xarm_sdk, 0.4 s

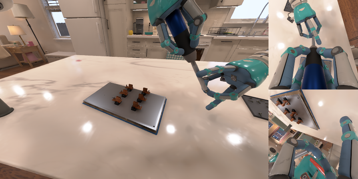R 390 -181 108, -17 80 -57, -98 -21 0, 0, tips 0 -5 110, 76 0 122, 0 6 110, -76 0 122. L 409 -95 229, -12 -60 -79, -83 -37 41, 23, tips 0 19 122, 18 0 121, 0 -18 121, -19 0 122. Base. Camera 166 7 262, 83 7 -56, 8 -100 0
right.set_servo_cartesian([390.2, -181.0, 108.3, 179.7, 55.1, -78.2])
right.set_gripper_position(0)
right.move_thumb(0.0, -5.3, 110.1)
right.move_index(75.6, 0.0, 122.0)
right.move_middle(0.0, 5.6, 110.2)
right.move_ring(-75.7, 0.0, 121.9)
left.set_servo_cartesian([409.1, -95.0, 229.3, 152.9, -26.9, -52.9])
left.set_gripper_position(158)
left.move_thumb(0.0, 18.8, 121.7)
left.move_index(17.6, 0.0, 121.4)
left.move_middle(0.0, -18.1, 121.4)
left.move_ring(-19.3, 0.0, 121.5)
base.move(0.0, 0.0, 0.0)

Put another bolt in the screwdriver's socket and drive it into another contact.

right.set_servo_cartesian([390.1, -181.0, 108.4, 179.7, 55.1, -78.2])
right.move_thumb(0.0, -1.0, 106.9)
right.move_index(75.7, 0.0, 122.0)
right.move_middle(0.0, -1.4, 105.0)
right.move_ring(-75.3, 0.0, 122.1)
left.set_servo_cartesian([408.1, -96.5, 228.0, 152.8, -27.2, -53.2])
left.set_gripper_position(57)
left.move_thumb(0.0, -10.3, 101.1)
left.move_index(-20.3, -1.0, 89.4)
left.move_middle(0.0, 20.9, 87.5)
left.move_ring(19.7, -1.0, 89.5)
